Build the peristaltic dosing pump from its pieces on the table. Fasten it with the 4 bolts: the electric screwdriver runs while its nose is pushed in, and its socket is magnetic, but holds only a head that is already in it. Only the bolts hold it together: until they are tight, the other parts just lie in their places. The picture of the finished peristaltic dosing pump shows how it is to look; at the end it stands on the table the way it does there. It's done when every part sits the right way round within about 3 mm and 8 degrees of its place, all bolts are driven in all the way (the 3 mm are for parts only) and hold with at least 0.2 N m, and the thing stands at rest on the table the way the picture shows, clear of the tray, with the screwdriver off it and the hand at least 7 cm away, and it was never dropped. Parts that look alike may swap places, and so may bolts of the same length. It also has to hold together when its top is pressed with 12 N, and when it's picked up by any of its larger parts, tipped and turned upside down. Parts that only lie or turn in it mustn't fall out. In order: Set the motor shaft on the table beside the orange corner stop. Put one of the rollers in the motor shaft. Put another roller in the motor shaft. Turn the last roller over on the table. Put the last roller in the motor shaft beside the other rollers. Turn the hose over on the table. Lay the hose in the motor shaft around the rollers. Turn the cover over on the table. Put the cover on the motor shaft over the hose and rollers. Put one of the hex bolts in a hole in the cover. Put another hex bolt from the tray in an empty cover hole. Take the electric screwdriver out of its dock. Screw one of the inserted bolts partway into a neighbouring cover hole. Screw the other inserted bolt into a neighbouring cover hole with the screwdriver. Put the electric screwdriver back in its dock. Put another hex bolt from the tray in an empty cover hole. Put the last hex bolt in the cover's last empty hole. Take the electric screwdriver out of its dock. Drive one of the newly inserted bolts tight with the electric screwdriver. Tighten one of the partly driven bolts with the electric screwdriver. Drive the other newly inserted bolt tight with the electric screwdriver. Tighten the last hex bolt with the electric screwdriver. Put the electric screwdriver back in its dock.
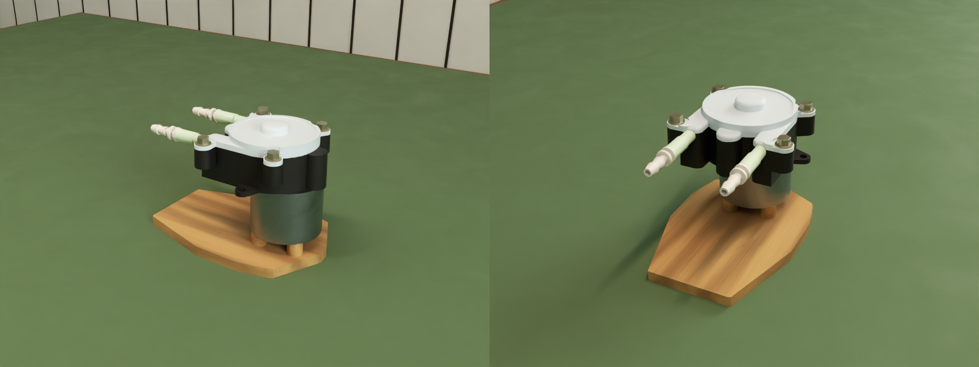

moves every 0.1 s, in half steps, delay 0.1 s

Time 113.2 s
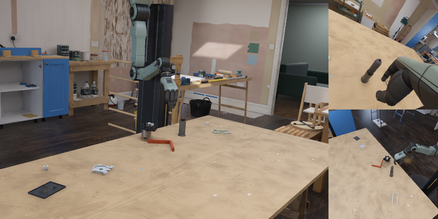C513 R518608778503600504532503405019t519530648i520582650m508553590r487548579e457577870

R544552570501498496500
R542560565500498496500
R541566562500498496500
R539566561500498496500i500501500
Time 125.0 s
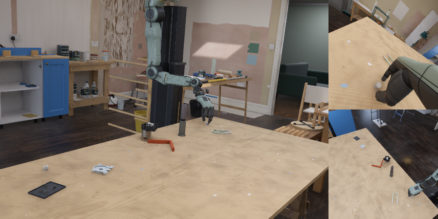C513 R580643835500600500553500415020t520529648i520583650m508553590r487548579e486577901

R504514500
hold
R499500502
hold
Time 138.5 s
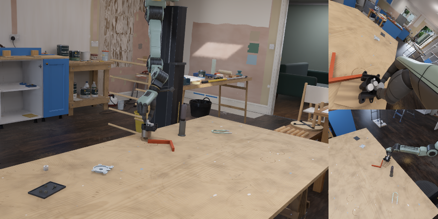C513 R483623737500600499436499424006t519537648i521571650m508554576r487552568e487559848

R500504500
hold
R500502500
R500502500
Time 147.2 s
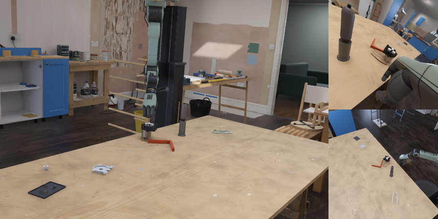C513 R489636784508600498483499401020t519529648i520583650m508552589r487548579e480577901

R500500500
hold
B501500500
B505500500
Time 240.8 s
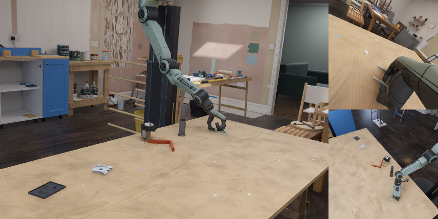C513 R592652797501600500598499519004t522540629i524573630m508552589r486549580e510559844

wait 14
R502486501
R502466501500502500500
R496462499501510498500
R490472498500522494500
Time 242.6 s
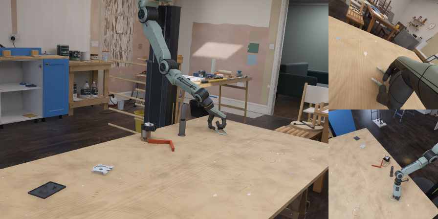C513 R592648797501600500598499518004t522540629i524573630m508552589r486549580e508561846

R488480498501530492500
R488486498502534490500
R489488496502536490500
R491488497503536491500
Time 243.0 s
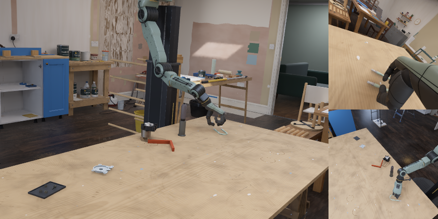C513 R590643797507600500600493497004t522540629i524573630m508552589r486549580e500568854

R491488495502536490500
R491488497501534492500
R488488498501534492500
R488488498502536490500
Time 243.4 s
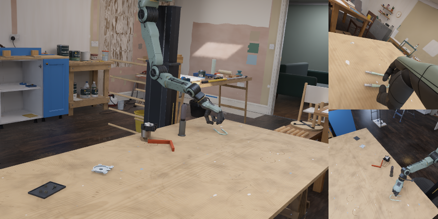C513 R588640796513599499595487470004t522540629i524573630m508552589r486549580e493573863

R488490498502536490500
R489488496501534492500
R491488497501534492500
R490488498501534492500
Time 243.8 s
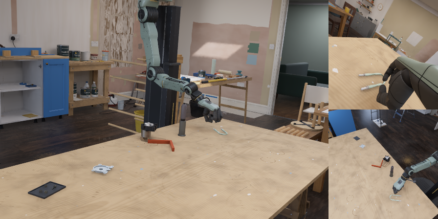C513 R585637795520598496582481446004t522540629i524573630m508552589r486549580e487576870

R490488498501534492500
R491488497499536491500
R489488496501536492500
R491488497502534490500
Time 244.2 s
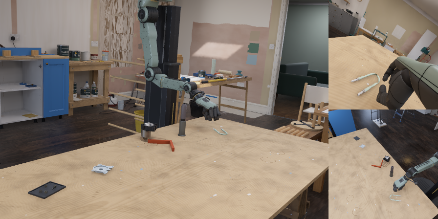C513 R583635795525596491563477426004t522540629i524573630m508552589r486549580e484577875

R492488497502534490500
R492488499501536492500
R490488498501536492500
R490488498502536490500
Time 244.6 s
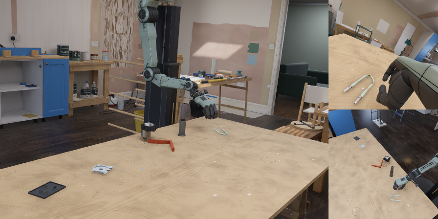C513 R582632794529595485540474412004t522540629i524573630m508552589r486549580e482578879

R492488497502536490500
R492490497503534492500
R492488497503534492500
R492488497501536492500
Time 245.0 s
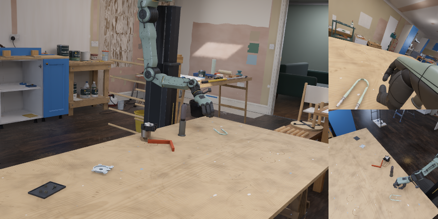C513 R580629793531593478513474404004t522540629i524573630m508552589r486549580e482578880

R491488497501536492500
R492488497501534492500
R492488497501534492500
R491488497503536492500
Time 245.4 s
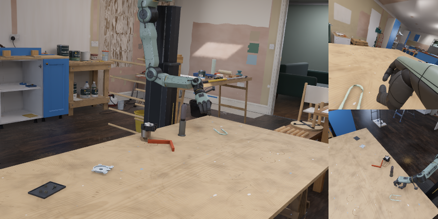C513 R578626792531590471485474405004t522540629i524573630m508552589r486549580e486577879

R492488497503536492500
R492488499503534492500
R492488499503534491500
R492488499503536492500
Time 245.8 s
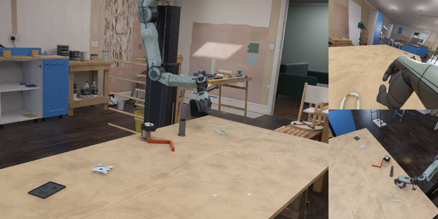C513 R576623792529589464458478412004t522540629i524573630m508552589r486549580e492576878

R492486497503536492500
R493488495503534492500
R493488495503534492500
R492488497503534492500
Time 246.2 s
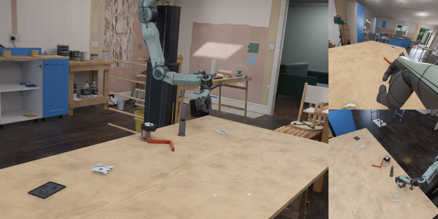C513 R574620791525587458435483426004t522540629i524573630m508552589r486549580e499574875

R492488499503536491500
R492486497503536491500
R493486495503534492500
R493490495503534492500
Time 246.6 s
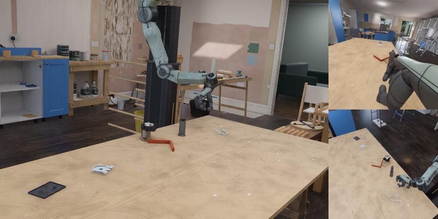C513 R572617790519587454416490447004t522540629i524573630m508552589r486549580e506570872

R492490497503534492500
R493486495503534492500
R493486495503530492500
R495490496502522494500
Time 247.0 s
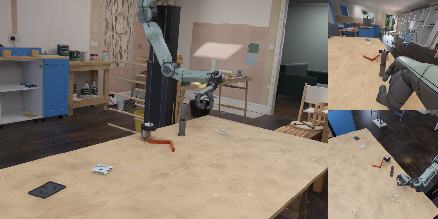C513 R571615789512586451405497470004t522540629i524573630m508552589r486549580e514566867

R498496499501514496500
hold
hold
hold
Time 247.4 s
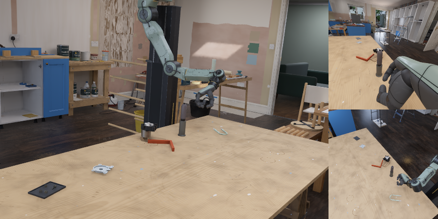C513 R570614789510586450402500481004t522540629i524573630m508552589r486549580e517564865

hold
B496500500
B486500501
B473500501
B461500501
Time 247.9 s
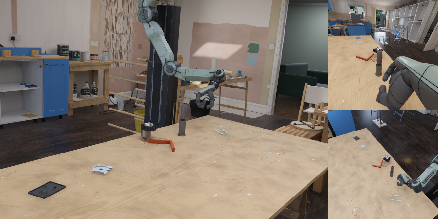C513 R571614790510587451402500481004t522540629i524573630m508552589r486549580e518564867

R505498508 B453500502
R504498506 B450500502
B450500502
B454500502
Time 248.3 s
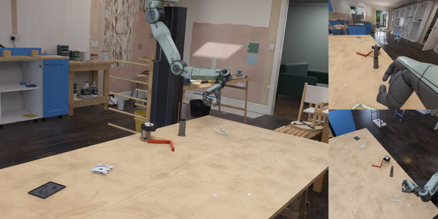C513 R585614807510586450402500481004t522540629i524573630m508552589r486549580e531564882

B462500502
B474500501
R497500497 B487500500
R492500493
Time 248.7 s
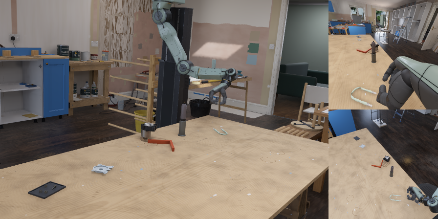C513 R596613821510586450402500480004t522540629i524573630m508552589r486549580e541564895

hold
hold
hold
R503500503
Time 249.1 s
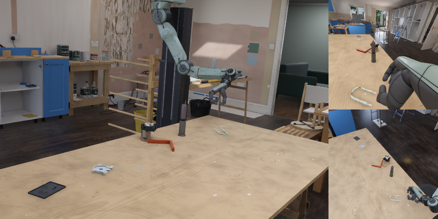C513 R595614820510586451402500480004t522540629i524573630m508552589r486549580e542564896

hold
hold
hold
hold
